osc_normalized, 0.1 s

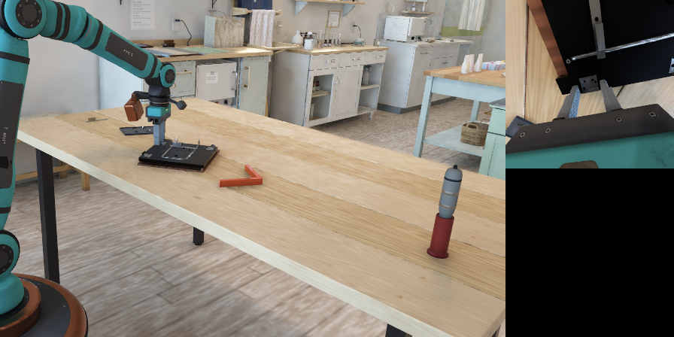R 707 113 796, 0 0 -100, -83 -56 0, 38. Base. Camera -365 -1248 1297, 72 62 -32, 67 -74 7

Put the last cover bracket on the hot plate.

[0.000, 0.000, 0.000, 0.000, 0.000, 0.000, 0.31, 0.000, 0.000, 0.000]
